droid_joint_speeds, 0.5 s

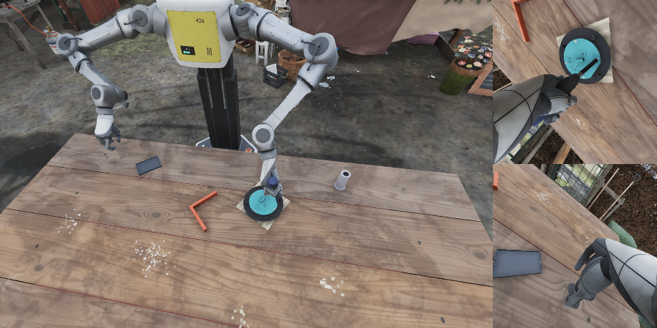R joints 25 75 -60 129 19 -58 78, 525 -333 114, 0 0 -100, 100 0 0, 18, tips 16 27 122, 17 75 123, 7 47 80, -11 43 72. L joints 70 69 -103 101 33 -55 -6, 687 469 150, 35 82 -45, -45 57 69, 0, tips 25 -81 122, 25 -82 98, 5 -51 83, -12 -38 77. Torso joints 767. Base. Camera 1152 409 870, -62 -12 -78, -16 99 -2

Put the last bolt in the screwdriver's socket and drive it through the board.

[0.00, 0.00, 0.00, 0.00, 0.00, 0.00, 0.00, 0.83, 0.000, 0.000, 0.000, 0.000, 0.000, 0.000, 0.000, 0.000, 0.000, 0.000, 0.000, 0.000, -0.38, 0.19, 0.14, 0.29, -1.01, -0.18, 0.69, 1.00, 0.000, 0.000, 0.000, 0.000, 0.000, 0.000, 0.000, 0.000, 0.000, 0.000, 0.000, 0.000, -0.001, 0.000, 0.000, 0.000]
